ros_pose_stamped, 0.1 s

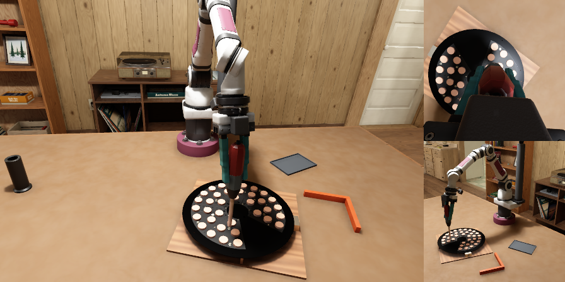R 481 24 188, 26 5 -97, 17 -98 0, 32. Camera 951 -117 520, -88 16 -46, 16 99 4
pose: {position: {x: 0.4806, y: 0.0237, z: 0.1883}, orientation: {x: -0.988, y: -0.087, z: -0.130, w: 0.011}}
gripper: {position: 0.0321}

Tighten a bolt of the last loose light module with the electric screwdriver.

pose: {position: {x: 0.4743, y: 0.0067, z: 0.1963}, orientation: {x: -0.988, y: -0.086, z: -0.131, w: 0.011}}
gripper: {position: 0.0198}
